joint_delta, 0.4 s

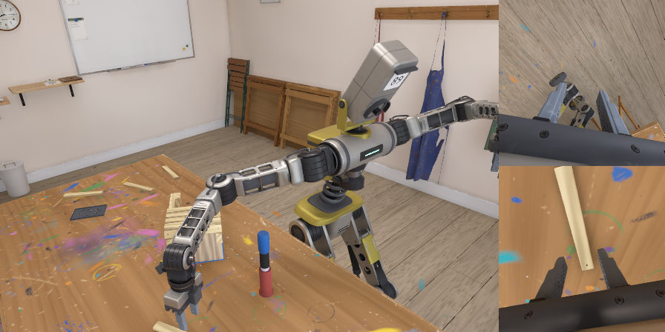R joints 104 117 -107 66 -94 83 -80, 104 -728 89, 0 0 -100, -50 87 0, 46. L joints 117 71 -98 110 -75 104 -96, 380 332 283, 0 0 -100, 69 -72 0, 46. Torso joints 375. Base. Camera 812 -969 868, -75 50 -42, 58 81 -6

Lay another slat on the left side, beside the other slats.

R522488424468523446485500 B500500500
